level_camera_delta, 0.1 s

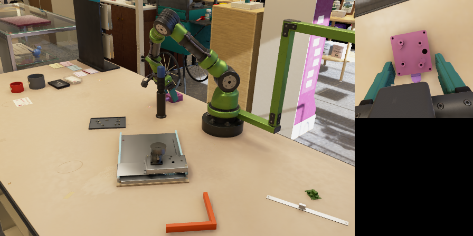R -23 631 1546, 34 91 25, 59 0 -81, 72. Camera 658, 1 44 90, 100 -2 0

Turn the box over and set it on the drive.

R500503501500500500500
